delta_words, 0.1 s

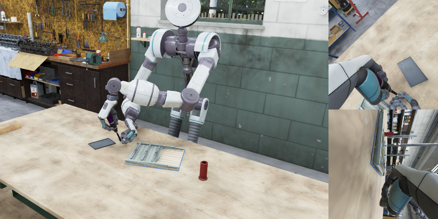R -246 811 1668, -58 53 -61, 64 -17 -75, 0, tips 24 50 133, 28 65 135, 9 54 86. L -292 677 1628, 32 90 29, 65 -43 63, 23, tips 21 -30 153, 34 -72 154, 8 -75 154. Base. Camera 1608, 1 33 94, 100 -3 0

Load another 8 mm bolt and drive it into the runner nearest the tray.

R up 1t501504497i501498500m500500501 L right 2 down 5 away 2 tipaway 0 close 15t504463488i496517493m499518491 B500500500
